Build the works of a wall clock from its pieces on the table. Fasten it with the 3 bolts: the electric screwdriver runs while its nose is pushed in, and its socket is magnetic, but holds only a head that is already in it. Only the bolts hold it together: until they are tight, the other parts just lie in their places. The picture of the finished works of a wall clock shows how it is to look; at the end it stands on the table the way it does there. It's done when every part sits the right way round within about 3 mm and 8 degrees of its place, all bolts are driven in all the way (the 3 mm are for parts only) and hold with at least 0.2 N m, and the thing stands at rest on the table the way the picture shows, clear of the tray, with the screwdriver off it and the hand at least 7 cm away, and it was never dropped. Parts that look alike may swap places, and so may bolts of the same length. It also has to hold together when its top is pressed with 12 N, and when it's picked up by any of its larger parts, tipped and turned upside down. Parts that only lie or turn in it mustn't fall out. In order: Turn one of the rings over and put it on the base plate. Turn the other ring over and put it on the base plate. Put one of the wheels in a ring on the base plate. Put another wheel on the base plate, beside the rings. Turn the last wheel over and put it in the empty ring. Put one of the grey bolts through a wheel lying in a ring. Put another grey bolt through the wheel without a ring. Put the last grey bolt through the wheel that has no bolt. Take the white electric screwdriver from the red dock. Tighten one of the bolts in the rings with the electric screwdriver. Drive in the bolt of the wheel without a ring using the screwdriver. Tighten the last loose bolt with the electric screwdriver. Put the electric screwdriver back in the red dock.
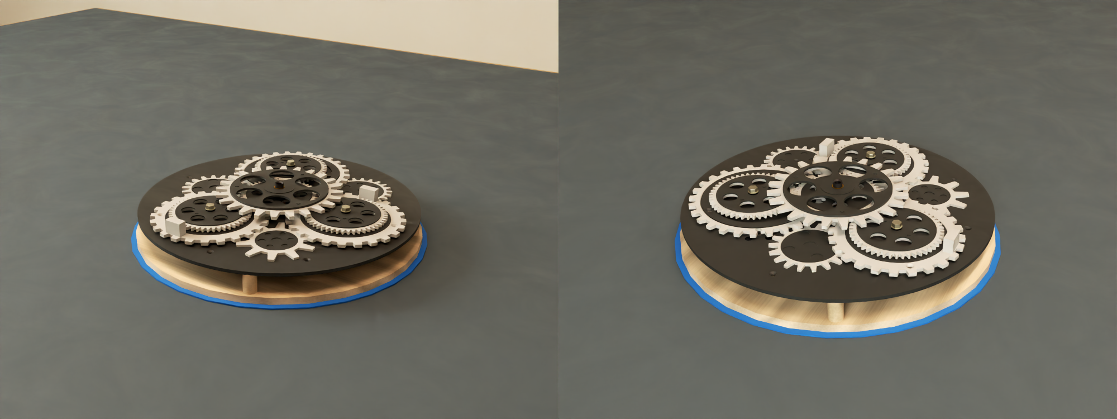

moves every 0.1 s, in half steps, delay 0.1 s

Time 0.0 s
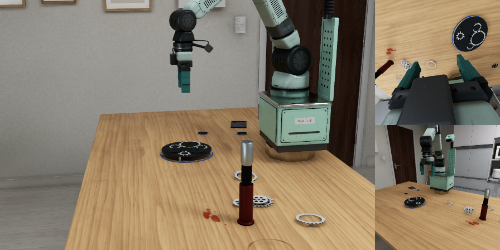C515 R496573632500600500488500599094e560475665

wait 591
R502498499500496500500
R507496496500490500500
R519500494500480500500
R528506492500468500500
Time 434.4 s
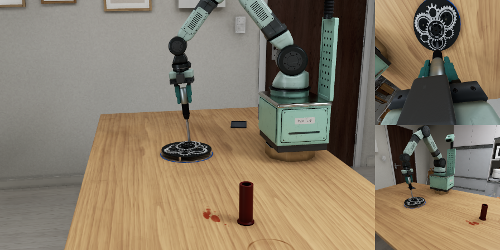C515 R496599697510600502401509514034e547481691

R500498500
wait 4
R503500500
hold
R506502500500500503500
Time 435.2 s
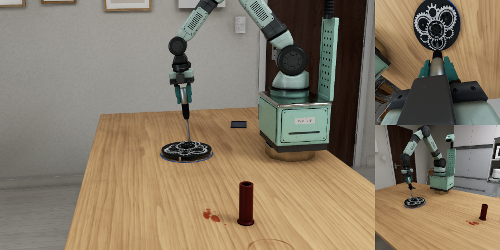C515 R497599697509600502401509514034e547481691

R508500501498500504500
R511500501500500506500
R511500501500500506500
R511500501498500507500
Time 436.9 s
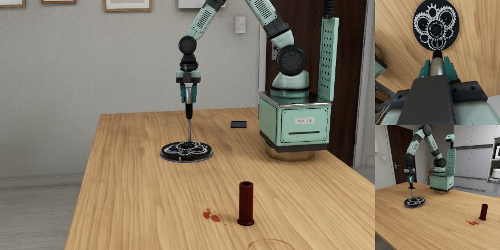C515 R501598698500600500401500514034e553477694

hold
R500500500
hold
hold
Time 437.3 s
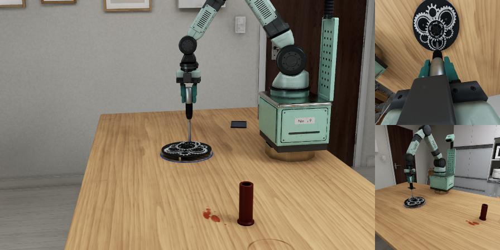C515 R501598698500600500401500514034e553477694

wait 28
R500502500
R500506500
R500508500
hold
R502506499
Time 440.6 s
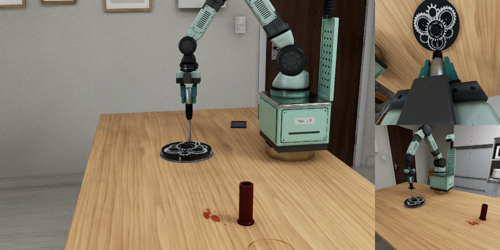C515 R501599698500600500401500514034e552477694

hold
R500506500
R500508500
hold
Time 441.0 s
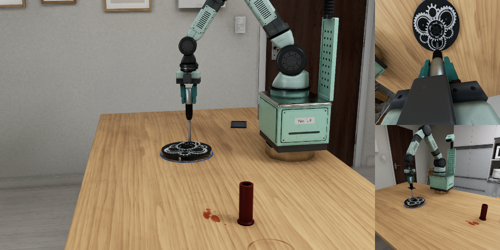C515 R501599698500600500401500514034e552477694

hold
hold
R500508500
hold
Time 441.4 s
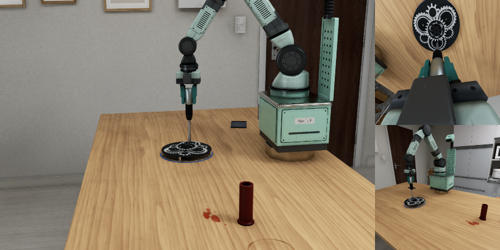C515 R501599698500600501401500514034e552477694

hold
R502508499
hold
hold
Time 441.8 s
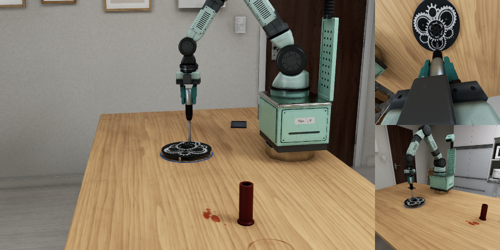C515 R501600698500600501401500514034e552477694

hold
R501508502
hold
hold
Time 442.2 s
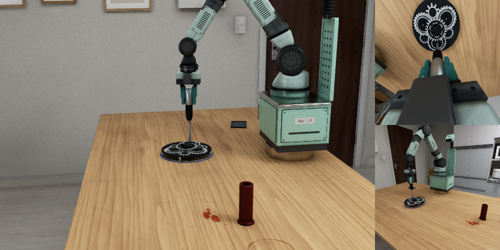C515 R501600698500600500401500514034e552478694

R502508499
hold
hold
R500508500
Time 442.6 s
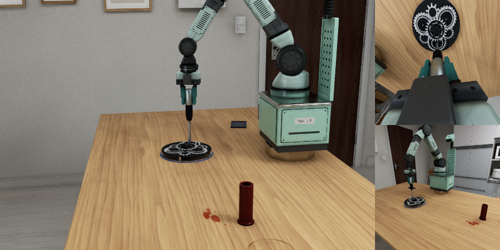C515 R501600698500600501401500514034e551478694

hold
hold
R502508499
hold
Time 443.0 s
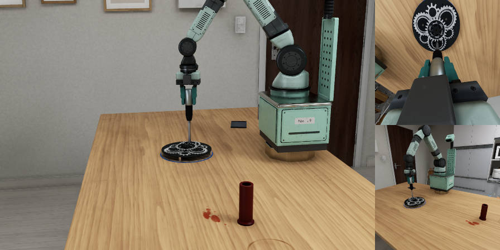C515 R501600698500600500401500514034e551478694

R501508502
R501508502
hold
R502508499
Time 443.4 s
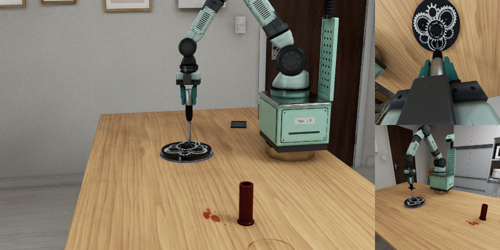C515 R501600698500600500401500514034e551478694

hold
R502510499
hold
hold
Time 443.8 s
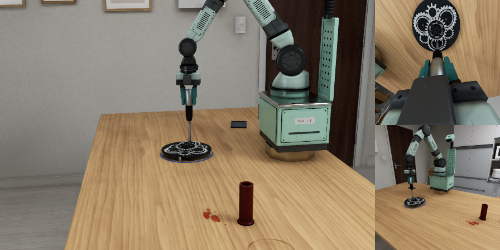C515 R501600698500600501401500513034e551478694

hold
hold
hold
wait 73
R501508502
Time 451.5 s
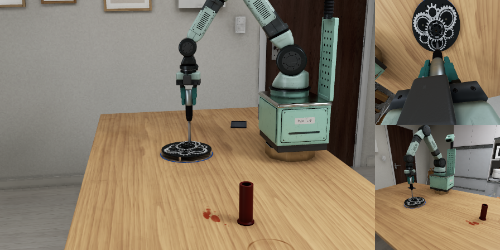C515 R501600698500600501401500514034e551478694

R503500500
R503490497
R505476488
R509462474
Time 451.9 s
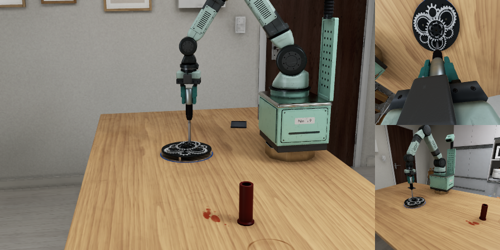C515 R501599697499600501401499514034e552477694

R514458449
R519466428
R521480421
R522494431
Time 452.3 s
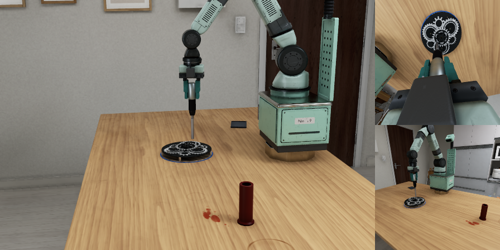C515 R505591685500600501401500514034e559473689

R516504449
R511512464
R504512483
R500508494
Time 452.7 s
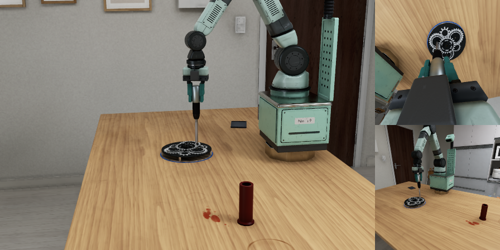C515 R508593675500600500401500514034e560472684

R500504500
hold
R500498500
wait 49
R500500500
R500502500
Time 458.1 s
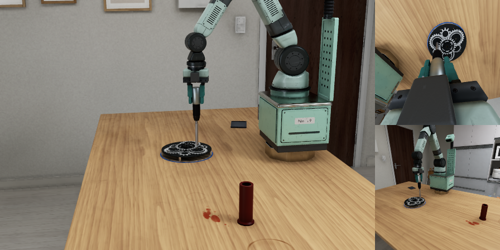C515 R508594674500600500401500514034e559473684

R500506503
R501508504
R501508504
R503506503
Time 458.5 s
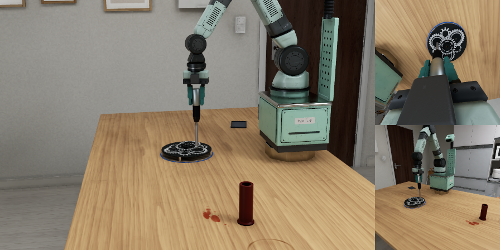C515 R508596675500600500401500514034e558473684

R503506503
R501504502
R500504500
hold
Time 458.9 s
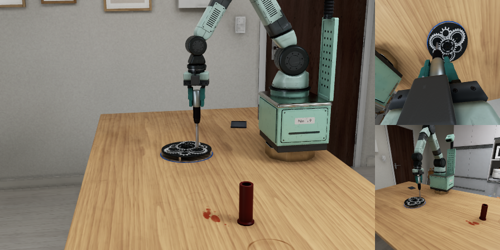C515 R508597675500600500401500514034e557474684

R500502500
R500502500
R500498500
hold
hold
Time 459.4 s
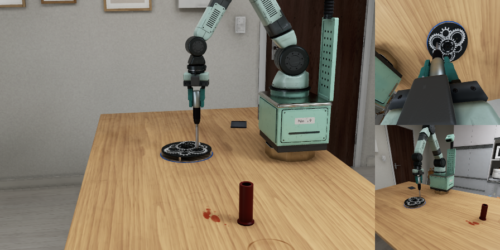C515 R508598675500600500401500514034e557474684

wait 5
R500500500
R500504500
R500508500
R500508500
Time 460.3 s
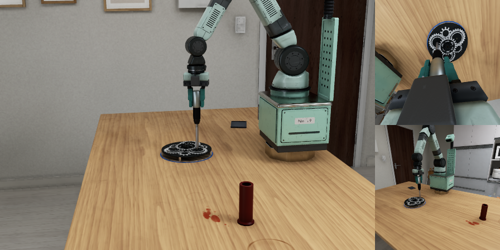C515 R508598675500600500401500514034e556474684

R500506500
R502506499
R500508500
hold
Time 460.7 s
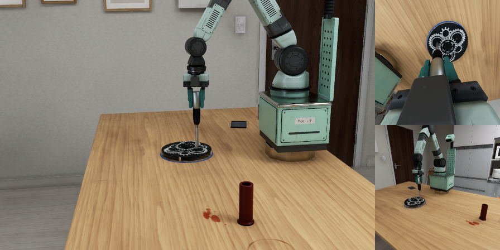C515 R508599675500600501401500514034e556474684

R501506502
hold
R502508499
hold
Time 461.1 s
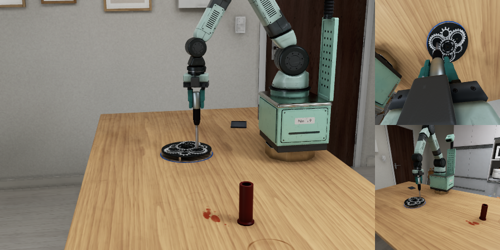C515 R508599676500600500401500514034e556475684

hold
R501508502
hold
hold
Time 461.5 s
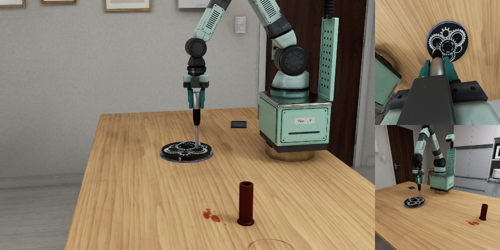C515 R508599675500600501401500514034e555475684

hold
R500508500
hold
hold
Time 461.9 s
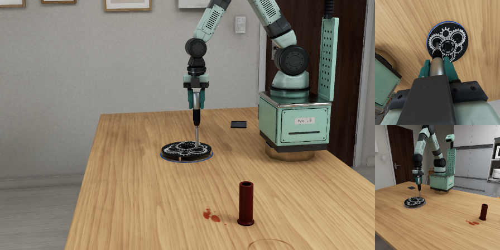C515 R508600675500600500401500514034e555475684

R503508500
hold
R500508500
R500508500
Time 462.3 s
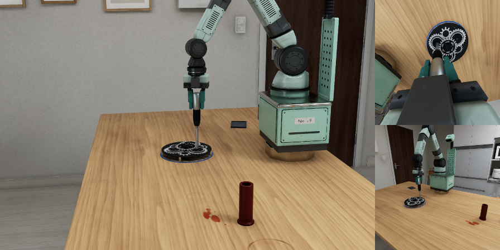C515 R508600675500600500401500514034e555475684

hold
hold
R500508500
hold
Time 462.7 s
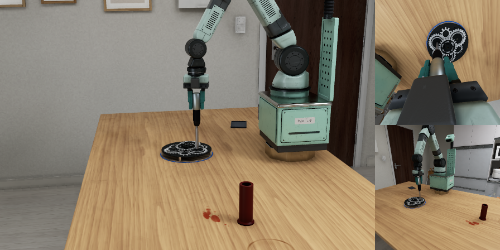C515 R508600675500600500401500514034e555475684

hold
R503508500
hold
R500508500
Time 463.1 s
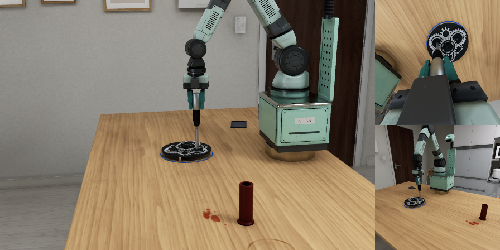C515 R508600675500600501401500514034e555475684

R500508500
hold
hold
R501508502
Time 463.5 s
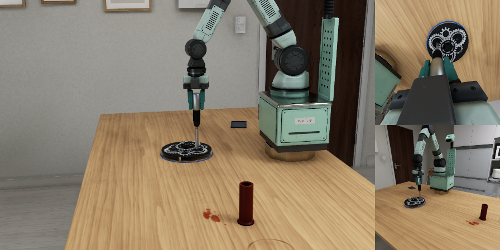C515 R508600675500600501401500514034e554475684

hold
hold
R502508499
hold
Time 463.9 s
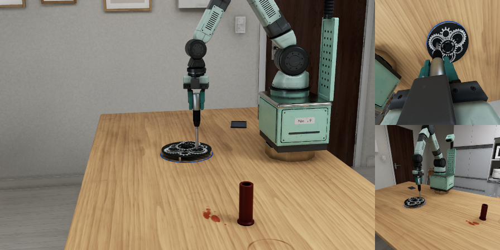C515 R508600675500600500401500514034e554475684

hold
R501510502
hold
hold
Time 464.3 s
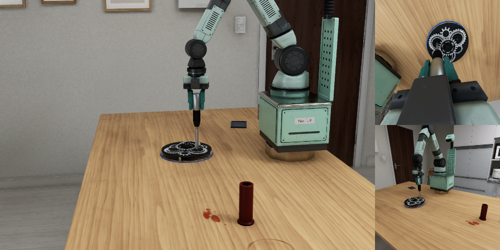C515 R508600675500600500401500514034e554475684

R502508499
hold
hold
R501508502
